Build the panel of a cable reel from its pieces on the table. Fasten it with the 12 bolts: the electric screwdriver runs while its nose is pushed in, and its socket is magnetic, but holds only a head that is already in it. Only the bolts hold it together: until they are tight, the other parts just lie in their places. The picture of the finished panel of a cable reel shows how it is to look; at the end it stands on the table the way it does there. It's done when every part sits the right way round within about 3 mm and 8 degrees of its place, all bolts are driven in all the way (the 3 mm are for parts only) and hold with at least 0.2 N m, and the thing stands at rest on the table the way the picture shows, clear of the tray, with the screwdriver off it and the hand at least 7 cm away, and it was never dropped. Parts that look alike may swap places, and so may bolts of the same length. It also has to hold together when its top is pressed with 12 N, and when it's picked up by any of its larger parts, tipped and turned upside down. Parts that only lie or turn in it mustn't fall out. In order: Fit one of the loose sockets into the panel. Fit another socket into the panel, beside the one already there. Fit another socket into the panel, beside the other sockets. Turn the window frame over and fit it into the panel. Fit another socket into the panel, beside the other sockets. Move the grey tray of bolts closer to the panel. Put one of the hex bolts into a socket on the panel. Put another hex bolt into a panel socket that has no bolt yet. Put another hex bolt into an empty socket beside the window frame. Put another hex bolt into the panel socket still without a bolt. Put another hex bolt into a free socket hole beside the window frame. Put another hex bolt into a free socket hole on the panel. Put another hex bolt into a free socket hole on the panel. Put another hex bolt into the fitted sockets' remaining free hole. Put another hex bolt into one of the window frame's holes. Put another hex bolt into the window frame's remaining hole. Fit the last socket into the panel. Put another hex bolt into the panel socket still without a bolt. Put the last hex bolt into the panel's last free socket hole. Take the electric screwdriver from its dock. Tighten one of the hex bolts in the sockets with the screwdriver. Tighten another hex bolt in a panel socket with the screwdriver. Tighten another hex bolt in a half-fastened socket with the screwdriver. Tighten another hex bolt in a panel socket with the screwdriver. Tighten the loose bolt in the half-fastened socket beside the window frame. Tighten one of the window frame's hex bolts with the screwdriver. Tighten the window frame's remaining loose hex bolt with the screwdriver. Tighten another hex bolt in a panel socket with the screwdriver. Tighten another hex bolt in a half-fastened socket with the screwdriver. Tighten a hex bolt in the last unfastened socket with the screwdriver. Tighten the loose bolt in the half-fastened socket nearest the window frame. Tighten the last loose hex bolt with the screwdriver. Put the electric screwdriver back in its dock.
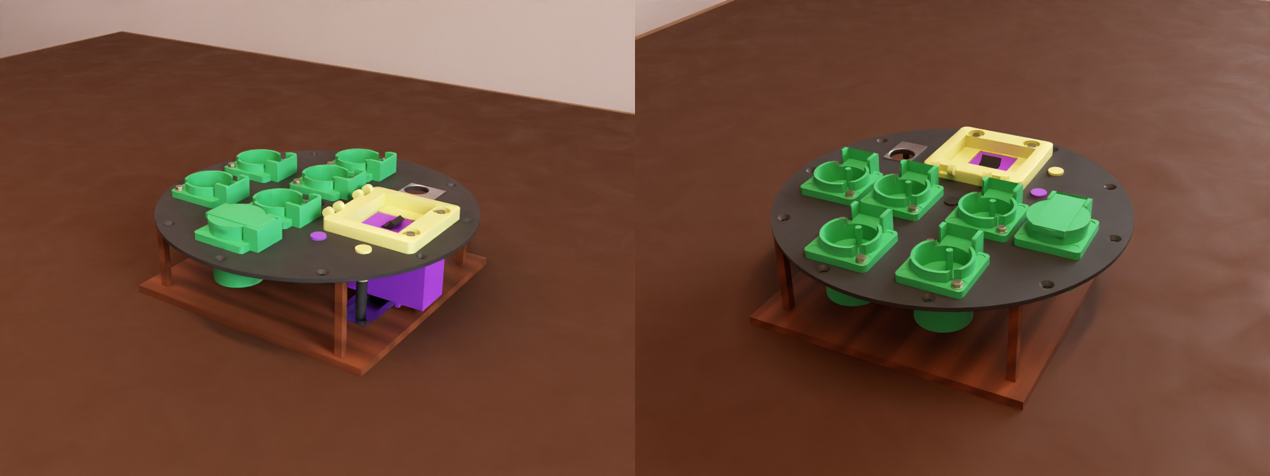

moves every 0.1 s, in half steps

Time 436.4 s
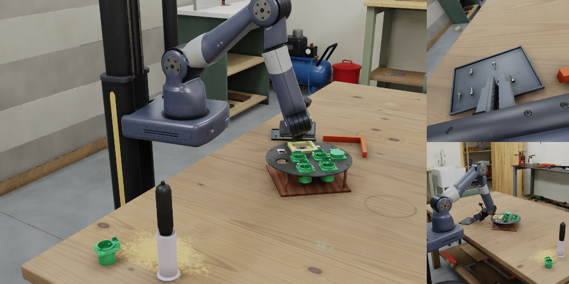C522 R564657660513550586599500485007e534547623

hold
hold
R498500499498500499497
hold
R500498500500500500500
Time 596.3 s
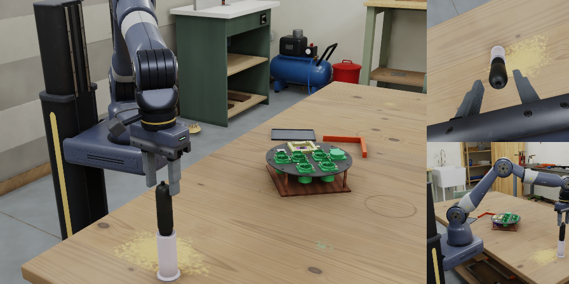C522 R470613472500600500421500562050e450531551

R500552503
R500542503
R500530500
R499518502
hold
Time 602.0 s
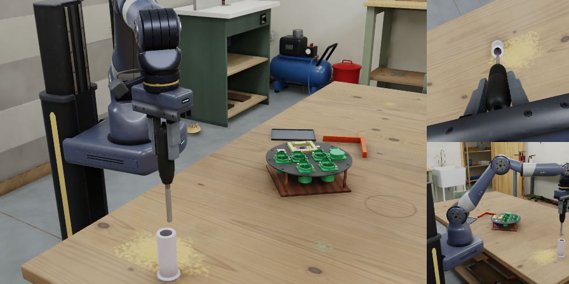C522 R473592475500600500421500562031e450527556

R554464556
R567486567
R568496571
R570500572
R568502571
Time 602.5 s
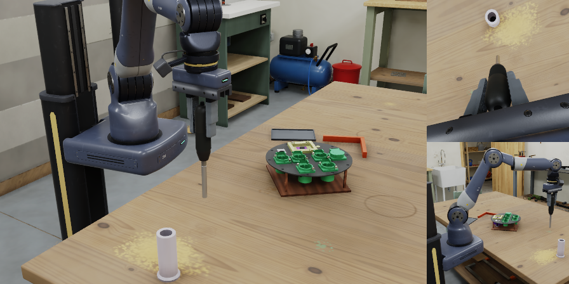C522 R491590493500600500421500562031e455520568

R571504571
R570504569501500498500
R571504571
R571504571
R571502571
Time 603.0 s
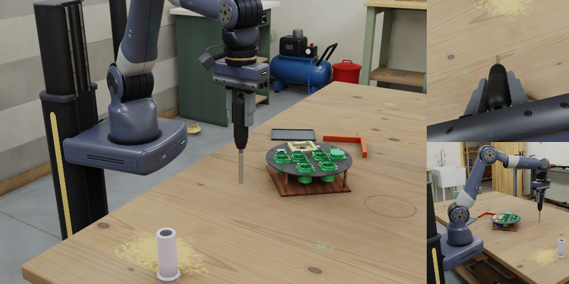C522 R511592512500600500421500562031e460516578

R570504572
R570504572
R568504571501500498500
R570504569
R570504569
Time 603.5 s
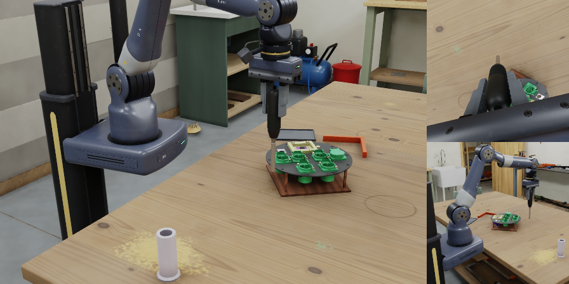C522 R530594531501600500421500562031e467515585

R568504568
R571504571
R570506569501500498500
R567506567
R561506562
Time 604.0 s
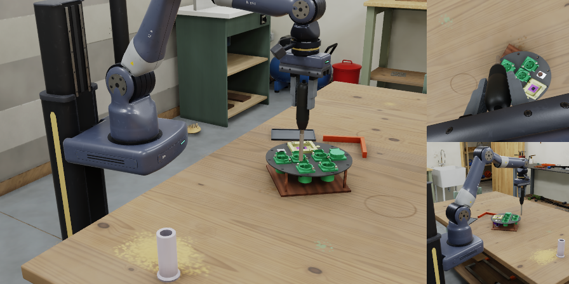C522 R550596550501600501421500562031e476518590

R551506551
R540508539
R526510528
R516510519
hold
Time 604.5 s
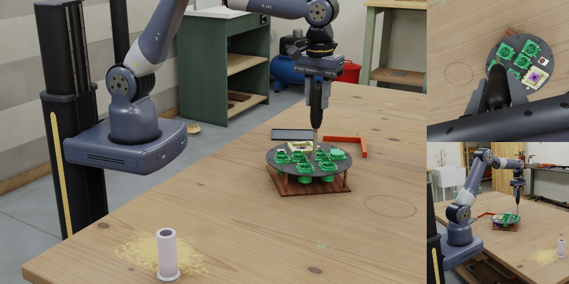C522 R559599558501600501421500562031e483521592

hold
R497496500
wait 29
R497498500
R496504499
R494510498
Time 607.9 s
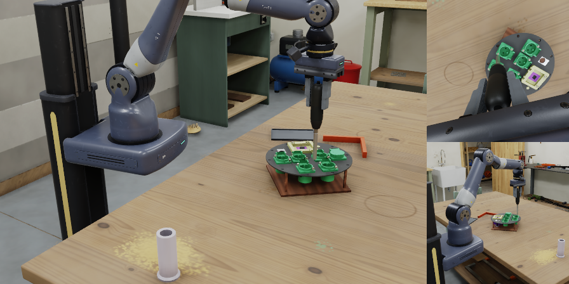C522 R558600558501600501421500562031e483521592

R496514499
R497514500
R497512500
R497508500
R497506500
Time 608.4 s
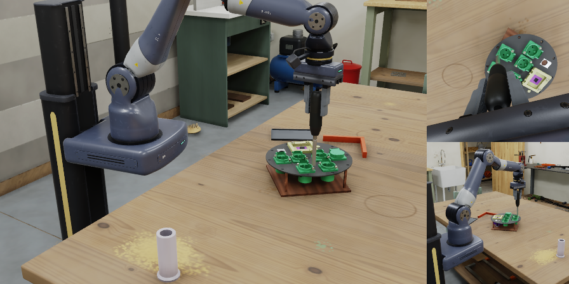C522 R558604558501600501421500562031e483522592

R497506500
R497504500
hold
R497500500
hold
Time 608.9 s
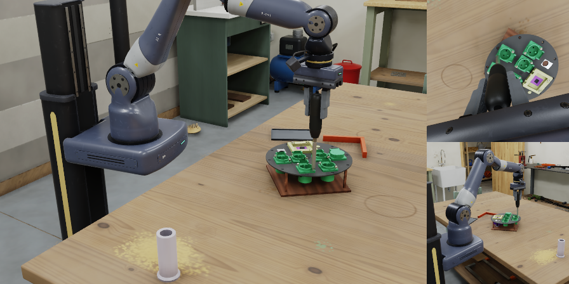C522 R558606558501600501421500562031e484522592

hold
R498500499
R498502499
R497506500
R497512500
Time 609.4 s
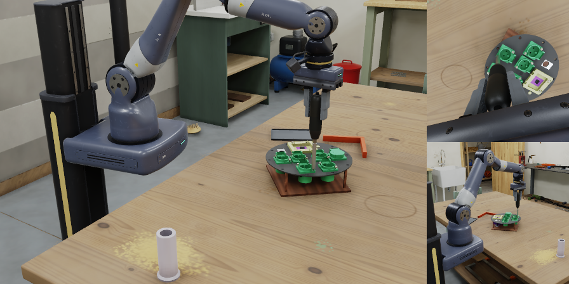C522 R558606558501600501421500562031e484522592

R497516500
R498514499
hold
hold
hold
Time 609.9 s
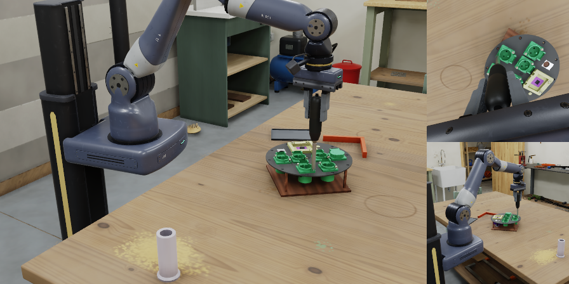C522 R558607558501600501421500562031e484523591

hold
hold
R500512500
hold
hold
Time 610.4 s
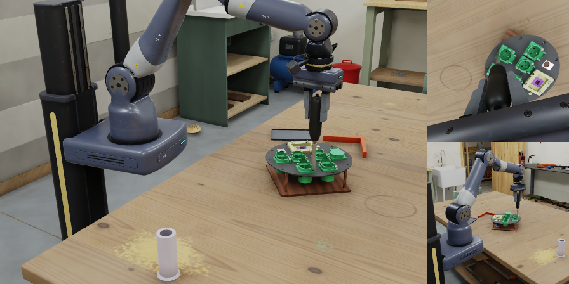C522 R558607558501600501421500562031e485523591

hold
hold
hold
R498512499
hold
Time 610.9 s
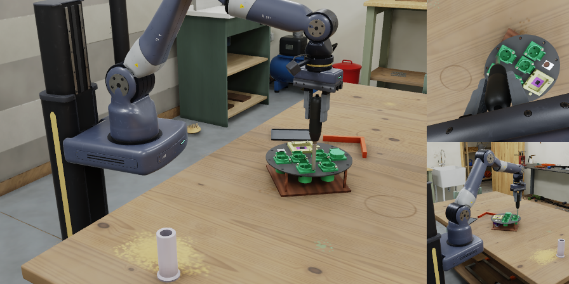C522 R558608558501600501421500562031e485523591

hold
R500512500
hold
hold
hold
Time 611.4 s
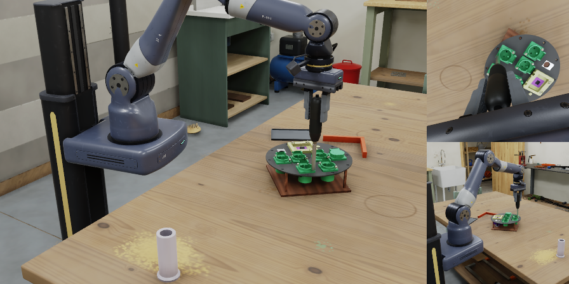C522 R558608558501600501421500562031e485523591

hold
R498512499
hold
hold
R500512500
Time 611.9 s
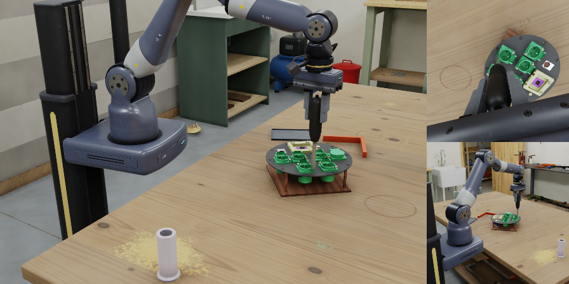C522 R558608558501600501421500562031e485523591

hold
hold
hold
hold
R498512499
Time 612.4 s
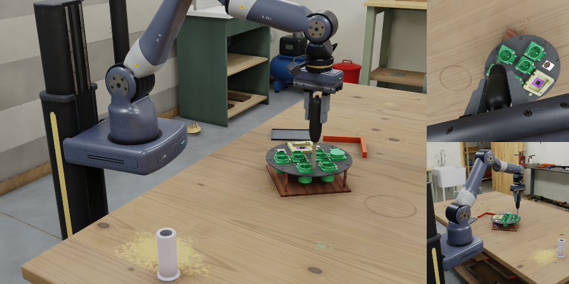C522 R558608558501600501421500562031e485523591

hold
hold
hold
R499512502
hold
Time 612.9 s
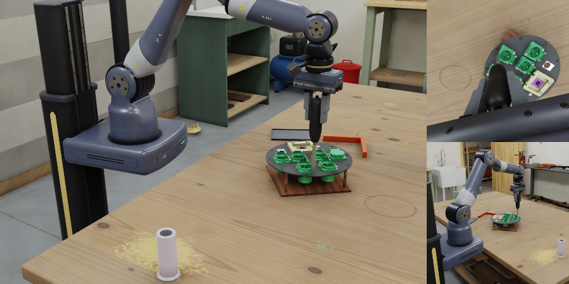C522 R558608558501600501421500562031e485523591

hold
R498512499
hold
hold
hold
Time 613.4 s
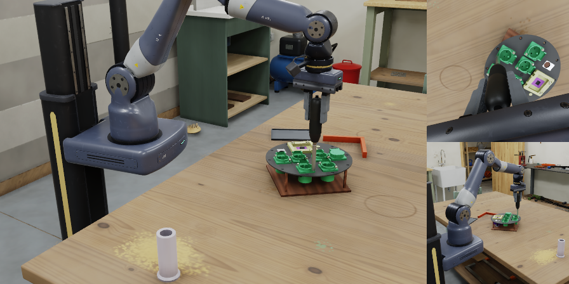C522 R558608558501600501421500562031e485523591

hold
hold
hold
hold
hold
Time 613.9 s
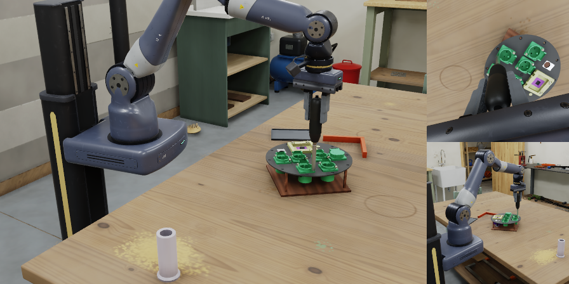C522 R558608558501600501421500562031e485523591

hold
hold
hold
hold
hold
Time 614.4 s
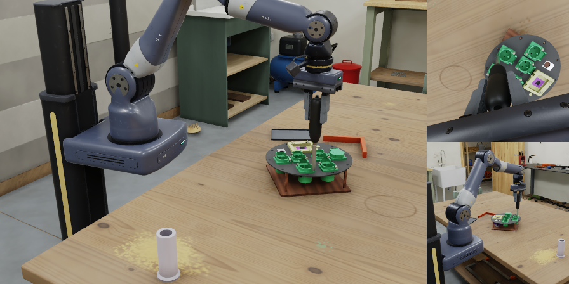C522 R558608558501600501421500562031e485523591

hold
hold
hold
hold
hold
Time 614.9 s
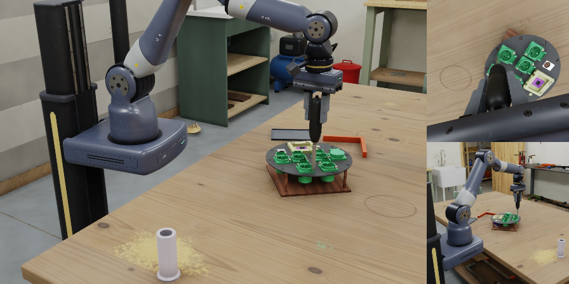C522 R558608558501600501421500562031e485523591

hold
hold
hold
hold
R500506500498494499500
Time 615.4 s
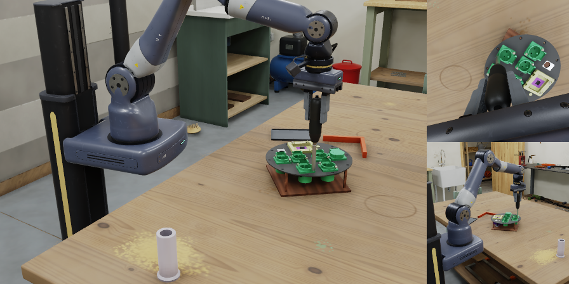C522 R558608558501600501421500562031e485523591

R500500500498490499500
R500492500500492500500
R498488499
R498480499
R498466499500500497500
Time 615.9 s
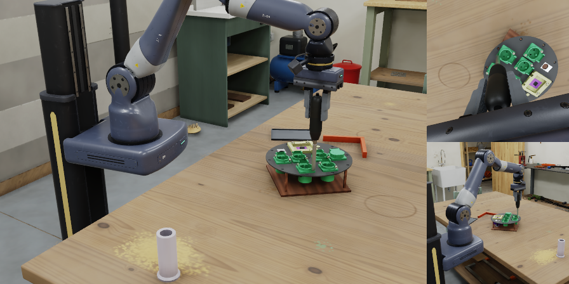C522 R558606558501600501418500558031e484522591

R504468501
R514476502500502500500
R530486505
R542494506499504502500
R546498505499506502500
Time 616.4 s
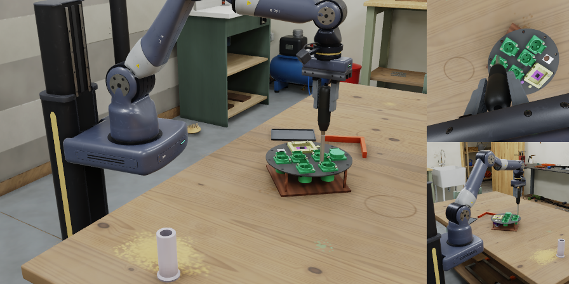C522 R565601559501600501419500559031e488525591

R546498505
R537504505498504499500
R523510504
R510512501
R503510500
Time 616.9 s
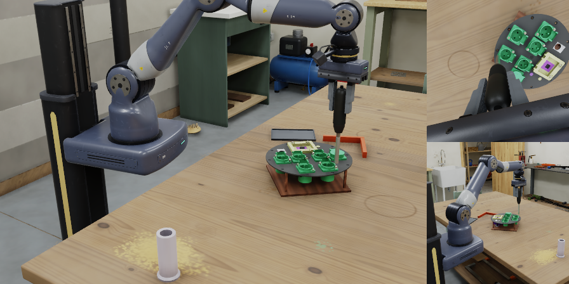C522 R573603559501600500421501561031e495532591

hold
R497500500
hold
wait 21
R497498500
R496502502
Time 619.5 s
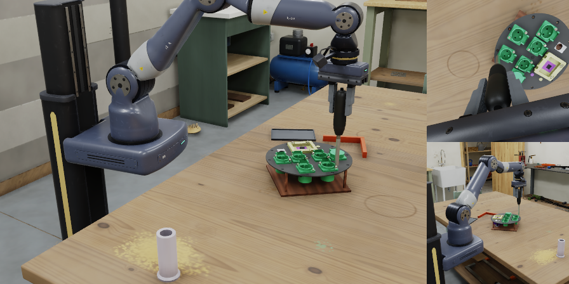C522 R573604559501600500421501561031e495532591

R497504503
R497502503
R497502500
hold
hold
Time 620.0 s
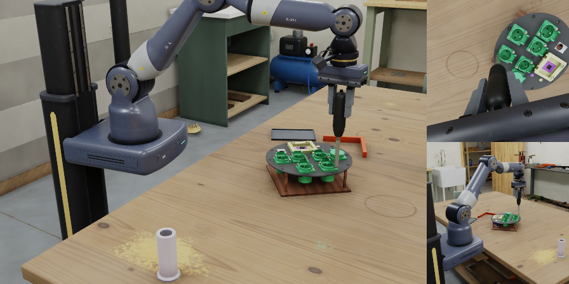C522 R573606560501600500421501561031e495532591

R499500502
R497500503
hold
hold
hold
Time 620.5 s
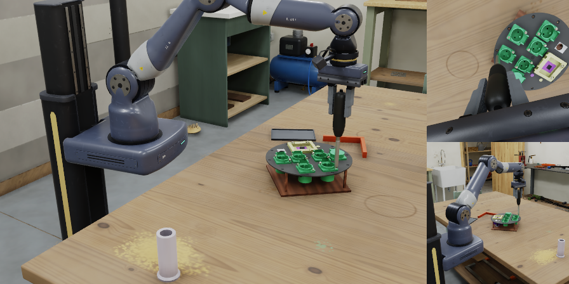C522 R573606560501600499421501561031e495532591

hold
hold
hold
hold
hold
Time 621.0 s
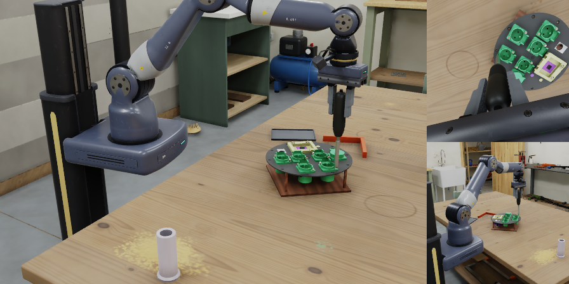C522 R573606560501600499421501561031e495532591

R499500502
hold
R499500502503500500500
hold
R499498502
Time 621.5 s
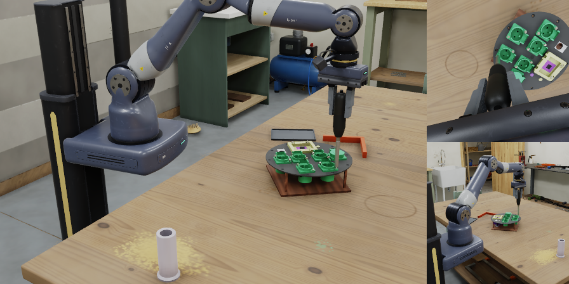C522 R573606560501600500421500561031e495532591

hold
R497494500500500500500
hold
hold
hold
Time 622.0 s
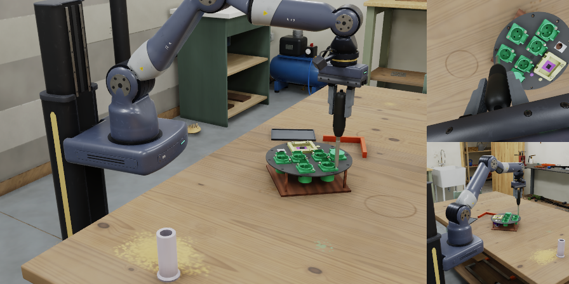C522 R573606560501600500421500561031e495532591

hold
hold
hold
hold
hold
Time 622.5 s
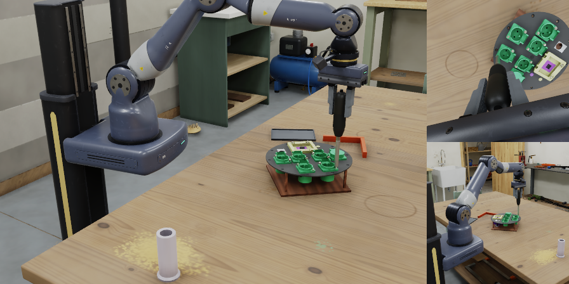C522 R573606560501600500421500561031e495532591

hold
hold
hold
hold
hold
hold
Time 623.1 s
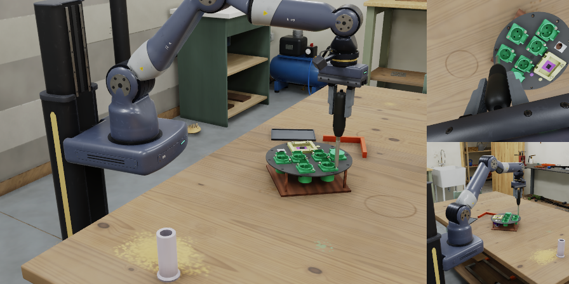C522 R573606560501600500421500561031e495532591

hold
hold
hold
hold
hold
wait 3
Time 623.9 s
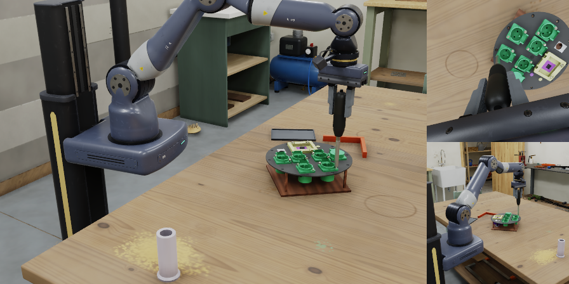C522 R573606560501600500421500561031e495532591

hold
R497494500
R496492502
R496484502
R496476502
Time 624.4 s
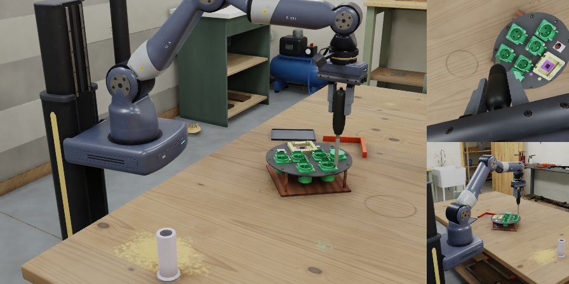C522 R573604560501600500421500561031e495531591

R497468500
R498466499
R498474499
R497488500
hold
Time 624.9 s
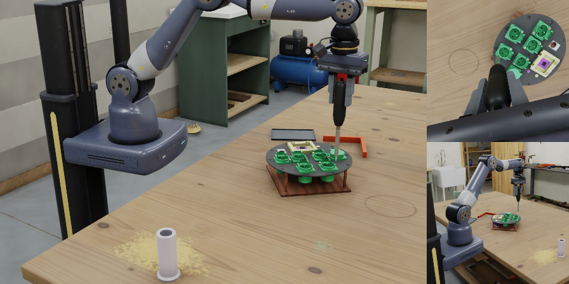C522 R573599560500600500421500561031e494531591

hold
hold
hold
hold
hold
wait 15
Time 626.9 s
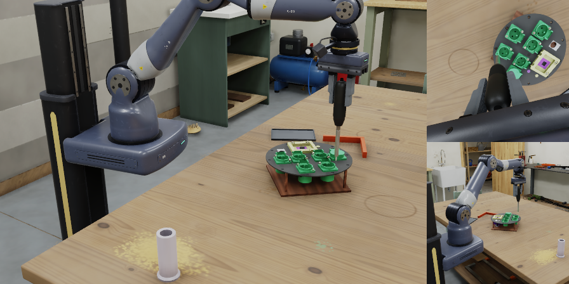C522 R573599560500600500421500561031e494531591

hold
hold
hold
hold
hold
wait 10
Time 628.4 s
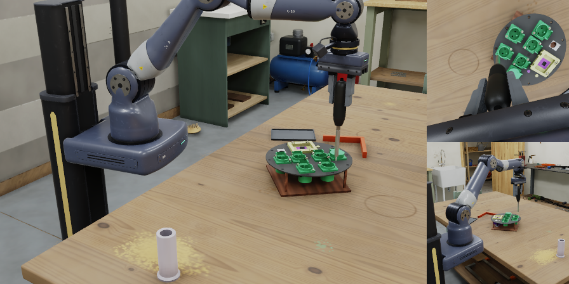C522 R573599560500600500421500561031e494531591

hold
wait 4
R498502499
R498506499
R498508499
R498508499
